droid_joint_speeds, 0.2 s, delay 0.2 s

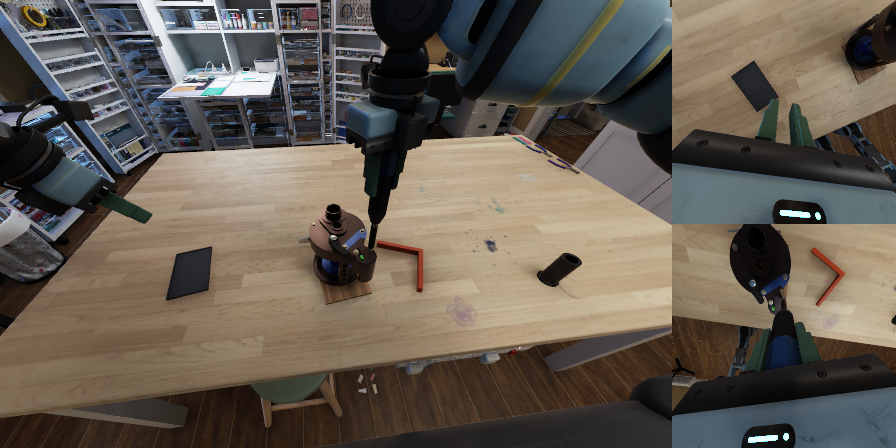R joints 138 28 -87 94 109 -101 45, 493 -114 321, -1 0 -100, 39 -92 0, 32. L joints 129 64 -83 110 96 -82 12, 521 296 274, 31 -22 -93, -57 -82 1, 17. Torso joints 384. Base. Head -6 45. Camera 203 -9 529, 70 -8 -71, -11 -99 0

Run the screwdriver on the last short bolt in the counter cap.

[0.00, 0.00, 0.00, 0.00, 0.00, 0.00, 0.00, 1.00, 0.00, 0.00, 0.00, 0.00, 0.00, 0.00, 0.00, 0.85, 0.000, 0.000, 0.000, 0.00, 0.00, 0.00]
